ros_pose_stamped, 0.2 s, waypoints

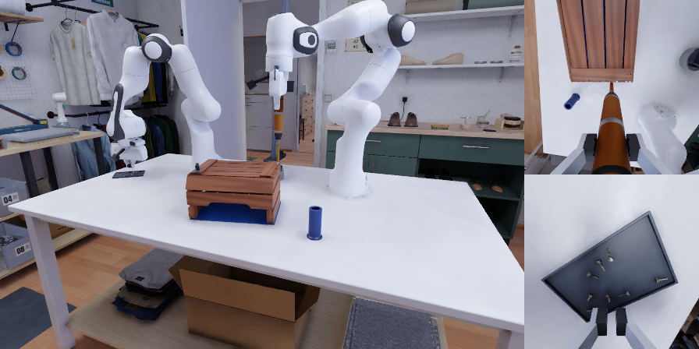R 192 -726 46, 0 0 -100, 9 -100 0, 9. L 346 147 383, 1 -2 -100, -97 -23 -1, 31. Camera 1372 522 468, -88 -37 -29, -39 92 -1
right_pose: {position: {x: 0.1922, y: -0.7259, z: 0.0459}, orientation: {x: 0.999, y: 0.044, z: 0.000, w: 0.000}}
right_gripper: {position: 0.0090}
left_pose: {position: {x: 0.3458, y: 0.1474, z: 0.3827}, orientation: {x: 0.784, y: -0.621, z: 0.011, w: 0.005}}
left_gripper: {position: 0.0308}

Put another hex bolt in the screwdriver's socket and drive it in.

right_pose: {position: {x: 0.2006, y: -0.7261, z: 0.0479}, orientation: {x: 0.997, y: -0.082, z: 0.000, w: 0.000}}
right_gripper: {position: 0.0095}
left_pose: {position: {x: 0.3458, y: 0.1473, z: 0.3787}, orientation: {x: 0.784, y: -0.621, z: 0.011, w: 0.005}}
left_gripper: {position: 0.0000}
